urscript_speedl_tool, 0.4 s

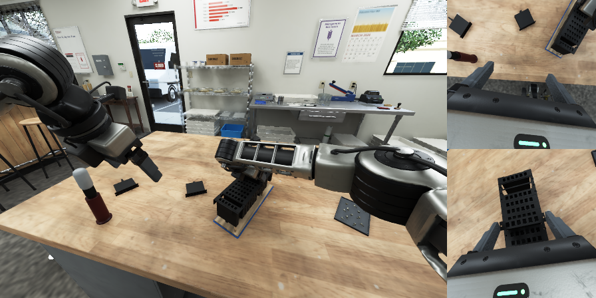R 101 335 457, 42 73 54, 79 0 -61, 93. L -197 187 275, 10 91 41, 93 6 -36, 108. Base. Camera 476, 0 45 89, 100 0 0

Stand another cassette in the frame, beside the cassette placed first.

speedl(in_tool([-0.021, 0.000, 0.022, 0.00, 0.00, 0.00]), a=5) # right
rq_move(70) # right
speedl(in_tool([0.000, 0.000, 0.000, 0.00, 0.00, 0.00]), a=5) # left
rq_move(5) # left
set_base([0.000, 0.000, 0.000])
